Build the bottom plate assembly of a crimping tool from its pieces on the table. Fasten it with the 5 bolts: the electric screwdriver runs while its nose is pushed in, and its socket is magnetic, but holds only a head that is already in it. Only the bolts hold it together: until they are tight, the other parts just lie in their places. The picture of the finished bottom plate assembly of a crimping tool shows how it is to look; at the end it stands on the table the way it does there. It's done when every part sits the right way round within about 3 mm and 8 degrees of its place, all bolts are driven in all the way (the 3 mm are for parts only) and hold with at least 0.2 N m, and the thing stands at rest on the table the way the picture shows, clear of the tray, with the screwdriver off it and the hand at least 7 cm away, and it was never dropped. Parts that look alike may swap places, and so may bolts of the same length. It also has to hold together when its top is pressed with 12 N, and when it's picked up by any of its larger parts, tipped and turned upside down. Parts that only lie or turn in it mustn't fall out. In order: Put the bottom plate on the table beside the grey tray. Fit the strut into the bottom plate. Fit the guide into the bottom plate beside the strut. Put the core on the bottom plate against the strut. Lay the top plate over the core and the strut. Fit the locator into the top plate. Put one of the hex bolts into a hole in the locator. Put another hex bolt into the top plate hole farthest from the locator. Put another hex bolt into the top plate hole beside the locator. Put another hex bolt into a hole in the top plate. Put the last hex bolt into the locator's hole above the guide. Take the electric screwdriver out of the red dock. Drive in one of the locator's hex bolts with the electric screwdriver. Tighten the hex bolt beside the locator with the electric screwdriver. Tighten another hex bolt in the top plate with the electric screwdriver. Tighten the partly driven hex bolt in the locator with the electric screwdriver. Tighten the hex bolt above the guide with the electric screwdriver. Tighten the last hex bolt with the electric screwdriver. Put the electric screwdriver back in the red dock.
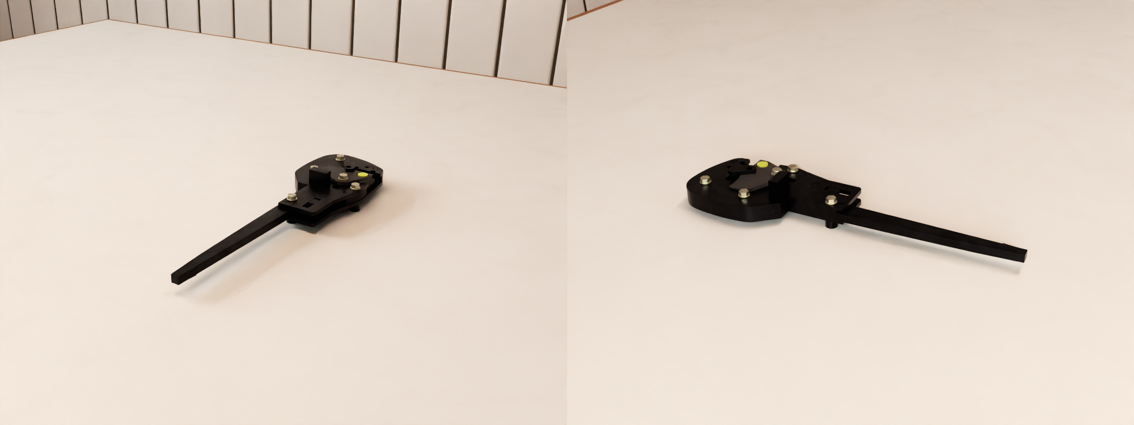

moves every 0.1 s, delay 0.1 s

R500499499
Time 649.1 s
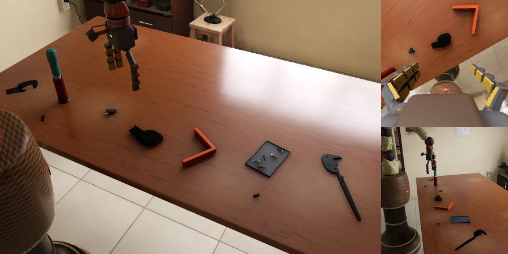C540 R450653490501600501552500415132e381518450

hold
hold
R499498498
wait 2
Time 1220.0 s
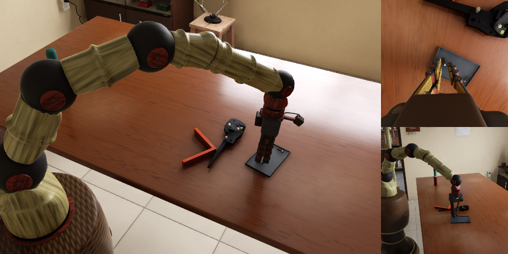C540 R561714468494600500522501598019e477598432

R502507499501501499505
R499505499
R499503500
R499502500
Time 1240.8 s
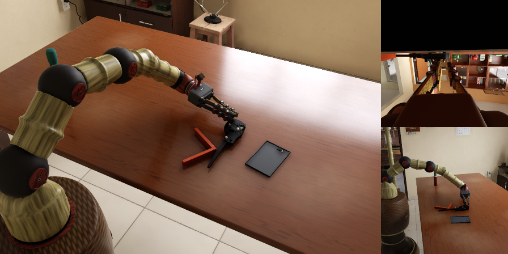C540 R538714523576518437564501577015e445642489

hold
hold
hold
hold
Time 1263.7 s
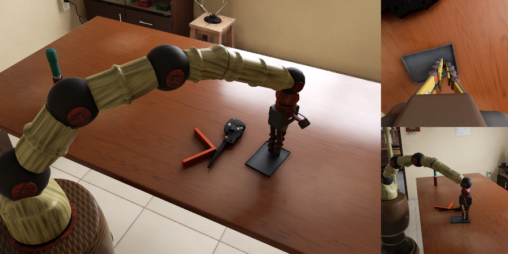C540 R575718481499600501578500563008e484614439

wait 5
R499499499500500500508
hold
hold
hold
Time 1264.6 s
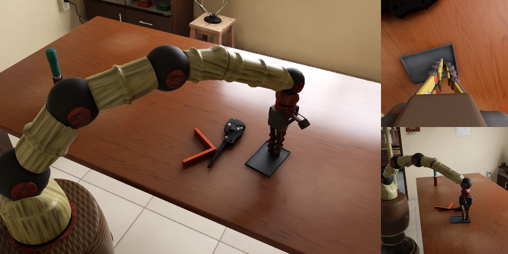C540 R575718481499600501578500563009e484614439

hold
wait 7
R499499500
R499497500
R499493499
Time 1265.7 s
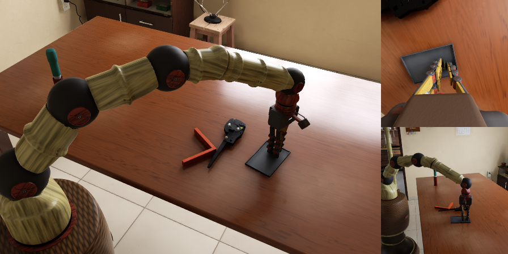C540 R575718481499600501578500563016e484614439

R501489497501500501500
R503487494502500501500
R504490493502500502500
R504494494502500501500
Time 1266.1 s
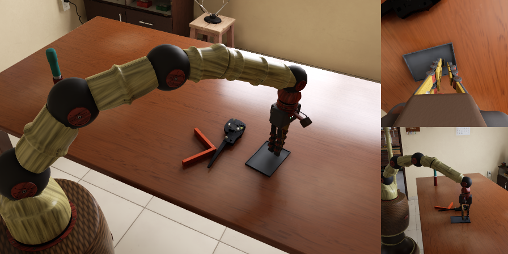C540 R576715480498600502578500563016e484613437

R502498496
hold
hold
hold
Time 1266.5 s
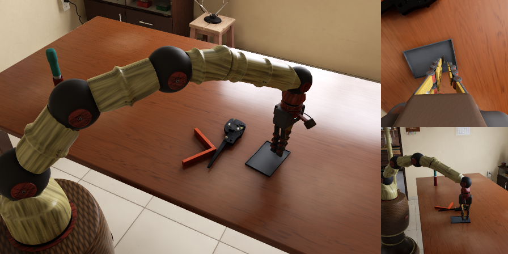C540 R577714478497600504578500563016e485613437

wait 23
R499498500500500500497
R499499499
R499501499
R499503499
R499505499
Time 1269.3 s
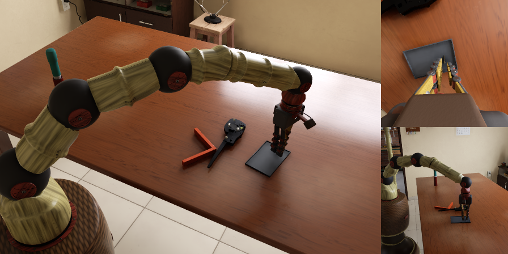C540 R577715478497600504578500563013e485614437

R499505499
R499504500
R499502500
R499501500500499500500
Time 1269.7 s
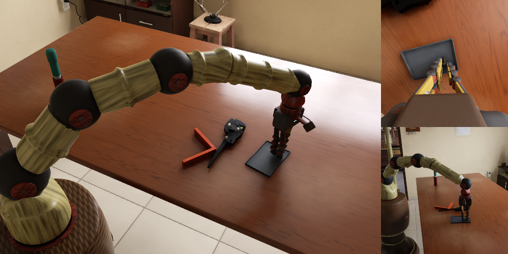C540 R577717478497600504578500563013e486615437

R499500499
R499500499
hold
hold
hold
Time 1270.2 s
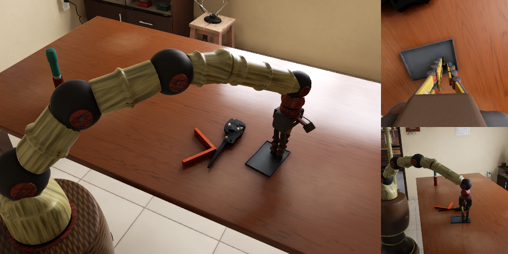C540 R577718478497600503577500563013e486615437

hold
hold
hold
hold
R499499500500500500493
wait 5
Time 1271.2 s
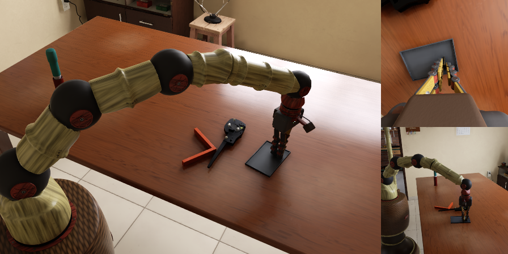C540 R577718478497600503577501563009e486615437

R499499499
R499499499501500500497
hold
hold
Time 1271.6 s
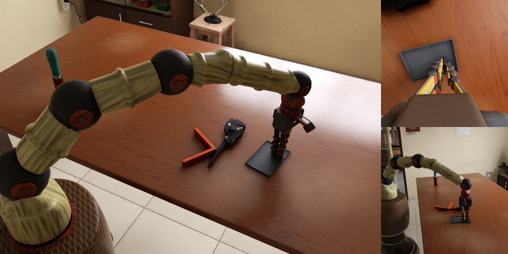C540 R577718478497600504577500563008e486615437

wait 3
R499497499
R499494499
R499489500
R499485500
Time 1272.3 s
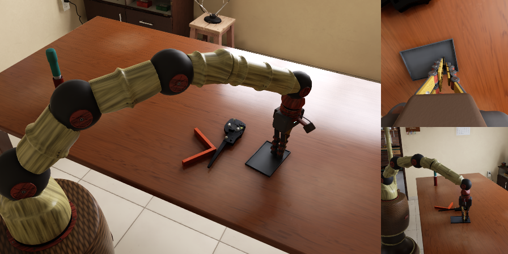C540 R577717478497600504577500563008e486614437

R498485500
R498488499
R499492500
hold
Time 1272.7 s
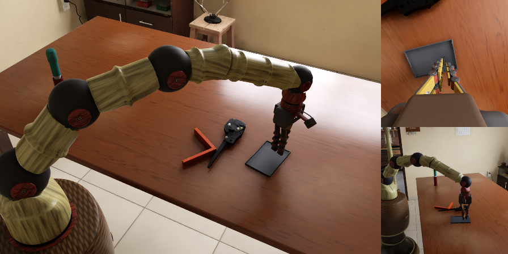C540 R577713478497600504577500563008e485612436

hold
hold
R499498499
hold
hold
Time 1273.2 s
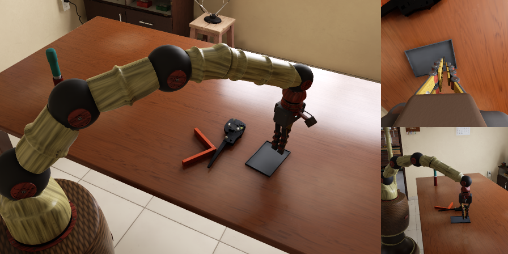C540 R577712478497600504577500563008e485612436

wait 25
R499495499
R498491500500502500500
R497486501501505501500
R495486502503510503500
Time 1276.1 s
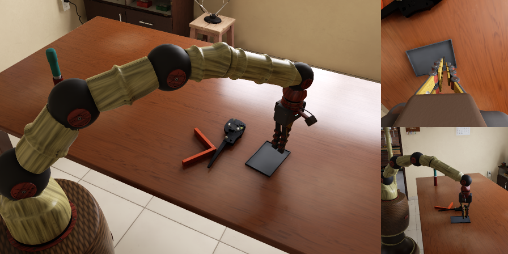C540 R576710479496600505579500561008e484611436

R494489503506518506500
R492493505507525508500
R490496506508529511500
R489497507508532513500
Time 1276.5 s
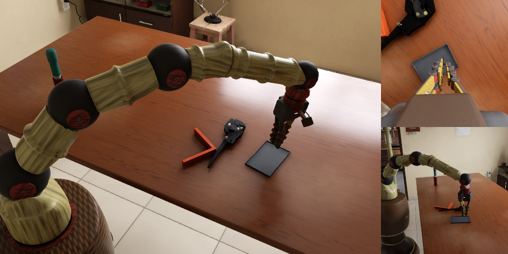C540 R574707480489598516594505533008e485610434

R489498507508533514500
R489498507507532516500
R488498507506532517500
R489498507505531519500
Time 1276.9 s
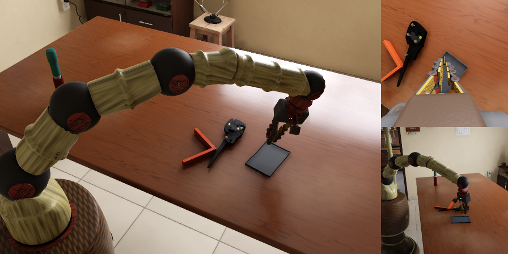C540 R570707483479592533596526488008e487612430

R488497507504530520500
R489497507504530521500
R488498508503529522500
R488497507502528524500
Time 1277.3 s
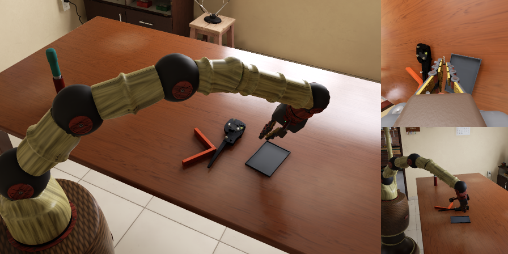C540 R565707486471583548571552453008e490613427

R488497508501526525500
R489498508501525526500
R488498508500524527500
R488497507499524528500
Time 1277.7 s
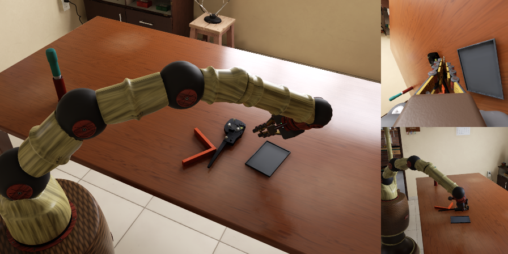C540 R561707489462570561526571435008e493617424

R488497507498522529500
R488498507498521530500
R489498507498519530500
R489497507497518531500
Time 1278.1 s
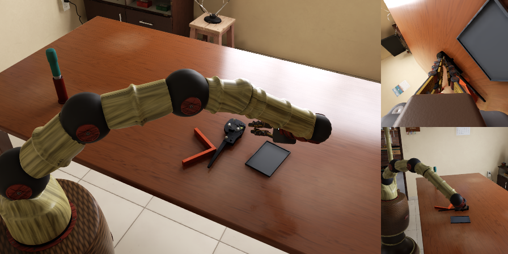C540 R556707492456555571475569432008e495621422

R489496507496516532500
R489498507496515533500
R489498508496514533500
R488498508496512534500
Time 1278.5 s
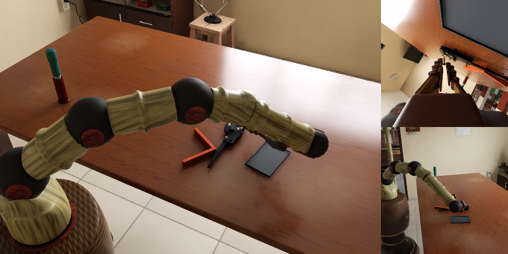C540 R552706495451537579433542438008e498627422

R489497507495510532500
R490501506496508530500
R492503505497505523500
R493508503498503516500
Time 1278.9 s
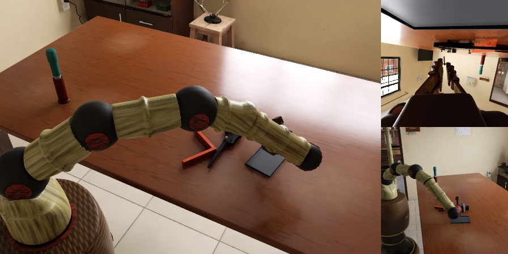C540 R549707497448521583416507446008e500633422

R496507502
R498506500500501503500
R499502500500500500500
hold
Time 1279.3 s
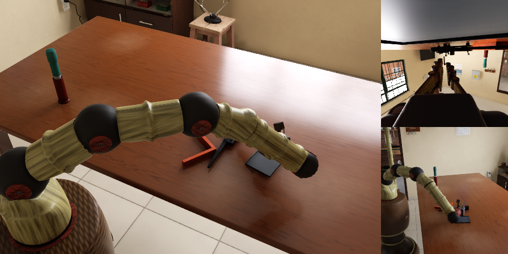C540 R548710497448517583415500447008e501636423

hold
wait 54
R498500500
R497502499
R497503499500500501500
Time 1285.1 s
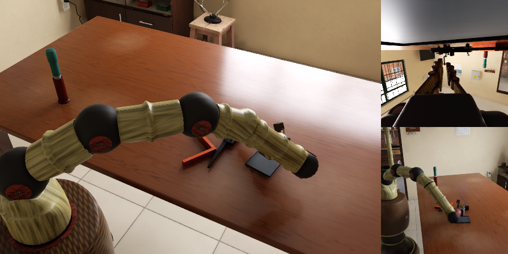C540 R548710497448518583415500447008e501636423

R497503499
R497502500
R498501500
R498500500
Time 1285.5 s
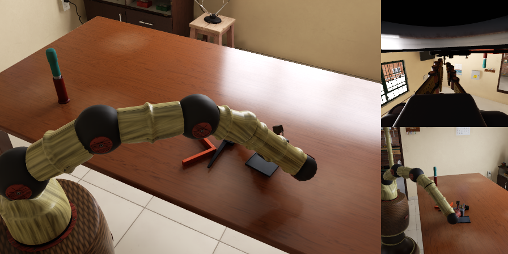C540 R547712497447517583415500447008e501637423

R499500500
R499500500
R499500500
R498500500
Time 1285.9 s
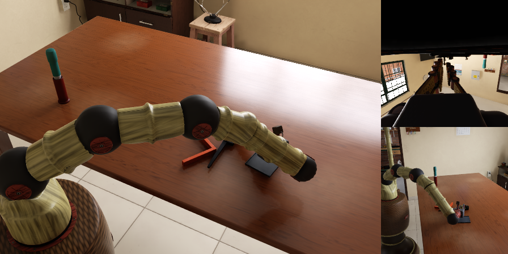C540 R547713497447517583415500447008e501638423

R498501500
hold
hold
hold
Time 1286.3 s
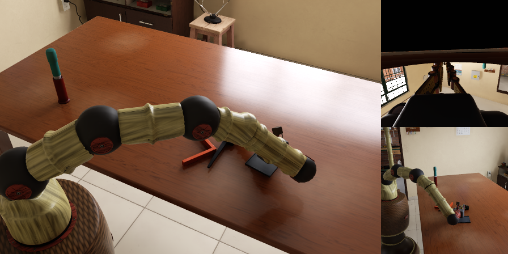C540 R547713497447517583415500447008e501638423

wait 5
R499499500500500500507
hold
hold
hold
hold
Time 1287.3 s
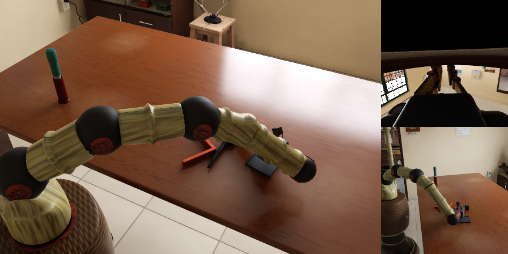C540 R547714497447517583415499447015e502639423

hold
hold
hold
hold
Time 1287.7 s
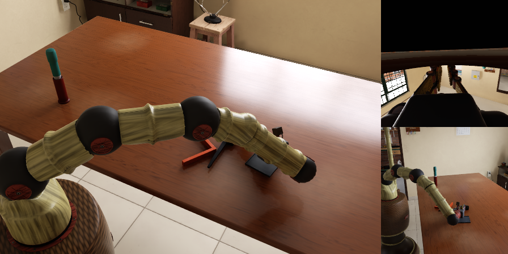C540 R547714497447517583415499447015e502639423

hold
hold
hold
hold
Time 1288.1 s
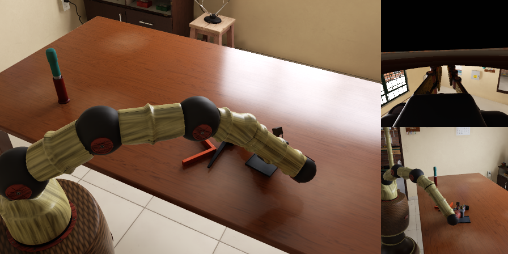C540 R547714497447517583415499447015e502639423

hold
hold
hold
hold
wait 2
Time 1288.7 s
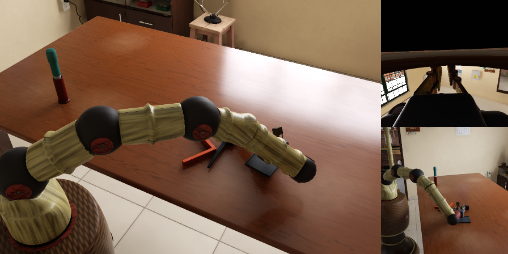C540 R547714497447517583415499447015e502639423

hold
hold
hold
hold
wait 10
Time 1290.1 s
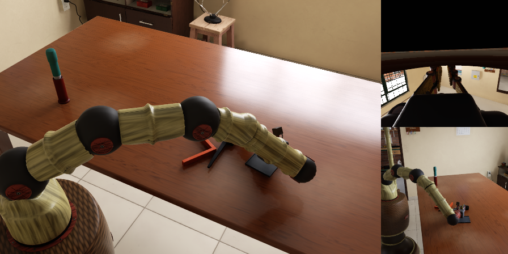C540 R547714497447517583415500447015e502639423

hold
hold
hold
hold
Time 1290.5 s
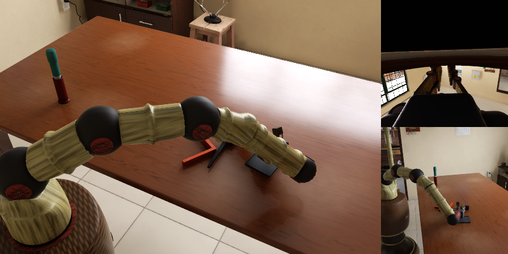C540 R547714497447517583415499447015e502639423

hold
hold
hold
hold
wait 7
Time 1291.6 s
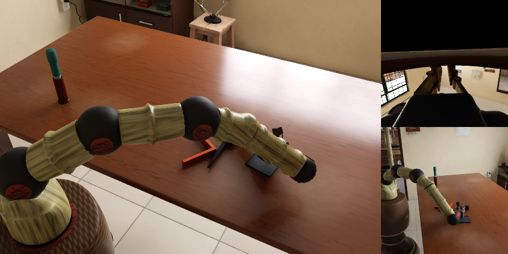C540 R547714497447517583415499447015e502639423

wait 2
R499498499
R500497498
R501494496
R503490493
R503485492
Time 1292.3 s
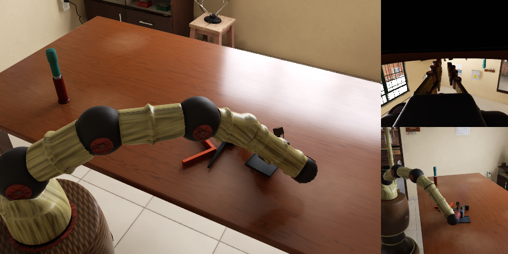C540 R548712495447517583415499447015e502638422

R503481493500500499540
R497477497499500497540
R488475503499499495540
R475475510498498492540
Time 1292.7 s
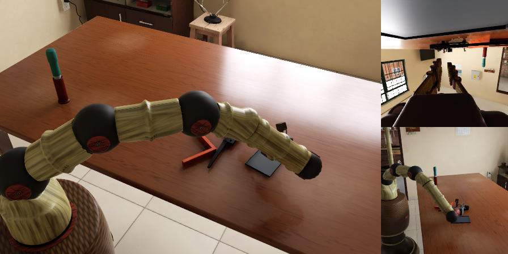C540 R547704494448519583415502447020e499629421

R465476517498498488540
R458476521497497486500
R455477522497496485500
R455478523497495485500
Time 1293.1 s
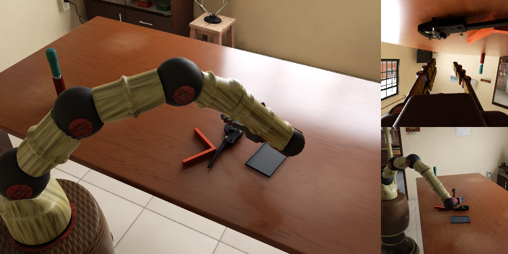C540 R532695502450532581419516444057e487608425

R455477523496495485500
R455476523496495485500
R454476523497495485500
R454477523497494486500
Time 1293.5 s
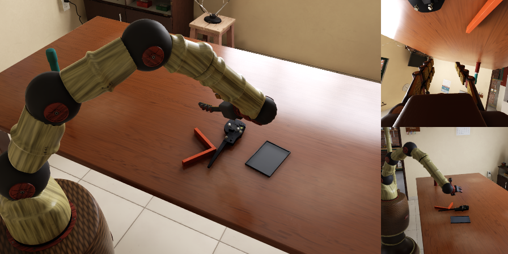C540 R513686512454546576427530438060e469589429

R455478523496493486500
R456477522496493486500
R456476522496493486500
R455476522496493487500
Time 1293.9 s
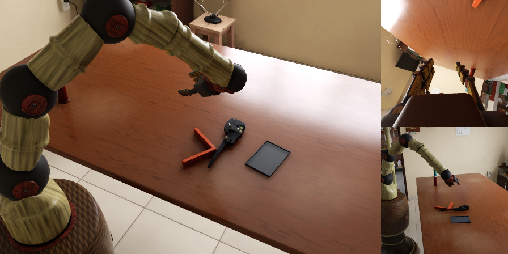C540 R494677522458559569440539430060e451576432

R455476522496492487500
R457477521496492488500
R459478520496493488500
R458478520496492488500
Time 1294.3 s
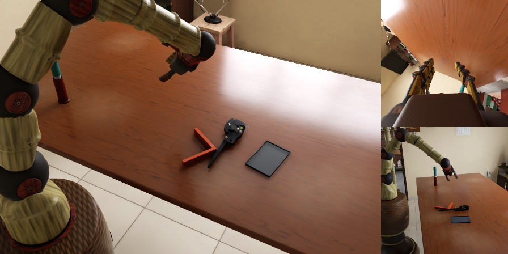C540 R476668531463570561456544422060e434567432

R456477521496491488500
R455475522496491489500
R455476522496491489500
R456476521495491489500
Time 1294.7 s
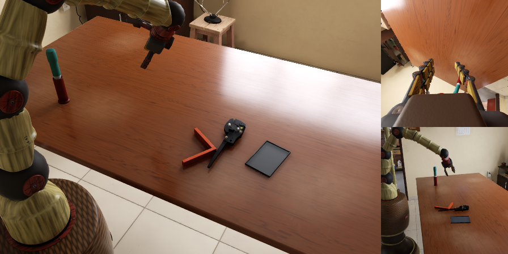C540 R458660541468580551474545414060e421562431

R456476521495490489500
R456476521495490490500
R455477521495490490500
R455479520495490490500
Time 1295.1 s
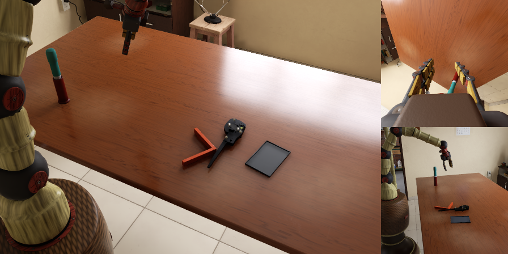C540 R439650551475588541493540409060e413560433

R454484516495490491500
R452492510494489492500
R449499506494489492500
R447503503494489491500
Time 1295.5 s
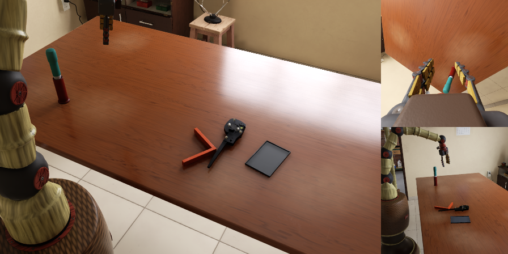C540 R419647556482594529512531406060e407560438

R446506501494488491500
R445507500493488492500
R445507501492488493500
R445507502492488493500
